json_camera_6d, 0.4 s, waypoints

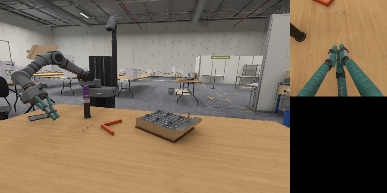R -510 116 780, 65 76 -2, 28 -26 -93, 10. Base. Camera 1086, 2 -98 -19
{"arm": {"position": [-0.510, 0.116, 0.780], "rotation": [0.704, -0.601, 0.377, 0.276, -0.258, -0.926], "gripper": 0.010}, "base": [0.000, 0.000, 0.000]}

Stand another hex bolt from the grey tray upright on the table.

{"arm": {"position": [-0.447, 0.124, 0.751], "rotation": [0.457, -0.545, 0.703, 0.369, -0.603, -0.707], "gripper": 0.009}, "base": [0.000, 0.000, 0.000]}
